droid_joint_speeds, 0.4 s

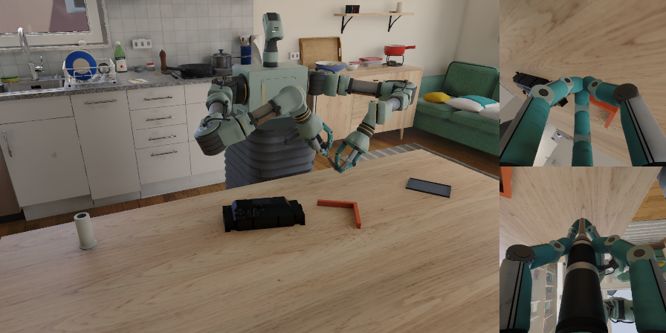R joints 76 31 -62 118 -116 94 92, 423 8 172, 0 58 -81, -81 47 34, 23, tips 0 -21 146, 18 9 145, -16 8 144. L joints 85 50 -93 119 -98 62 138, 426 89 79, 0 -58 -81, 0 81 -58, 0, tips 0 7 147, 5 -3 146, -4 -3 146. Torso joints 254. Base. Camera 1375 -708 625, -83 38 -41, 42 91 -1

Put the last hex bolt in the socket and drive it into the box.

[0.01, -0.02, 0.00, -0.01, -0.01, 0.00, 0.01, 0.94, 0.000, 0.000, 0.000, 0.000, 0.000, 0.000, 0.000, 0.000, 0.000, 0.00, 0.00, 0.00, 0.00, 0.00, 0.00, 0.00, 0.90, 0.000, 0.000, 0.000, 0.000, 0.000, 0.000, 0.000, 0.000, 0.000, 0.000, 0.000, 0.000, 0.000]
